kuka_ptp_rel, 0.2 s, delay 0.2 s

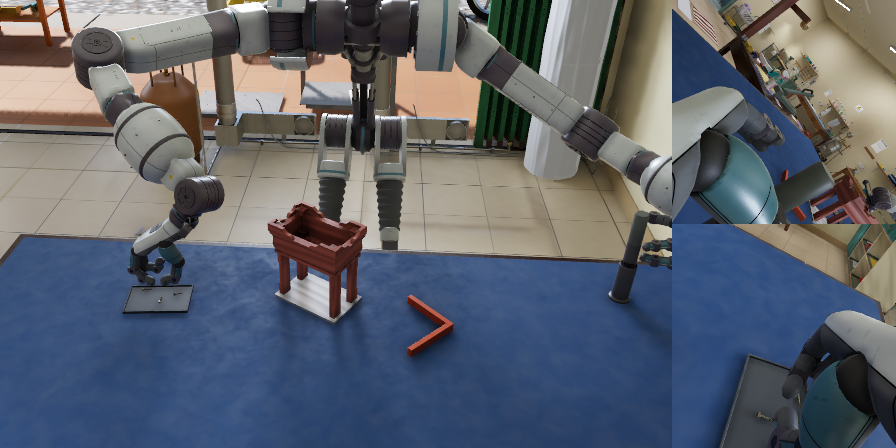R joints 119 61 -118 110 58 -92 153, 645 -434 806, 11 3 -99, -8 -100 -4, 2, tips 24 42 133, 27 75 136, 9 54 93. L joints 36 56 12 53 140 -99 -4, 558 656 948, -18 -98 -2, -98 18 2, 119, tips 22 14 152, 29 -125 155, 6 -130 154. Torso joints 436. Base. Camera 1868 71 1803, -83 -7 -55, -8 100 0

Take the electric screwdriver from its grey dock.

L: PTP_REL {A1 -4.35, A2 -1.21, A3 2.49, A4 6.13, A5 -0.01, A6 3.19, A7 1.25}
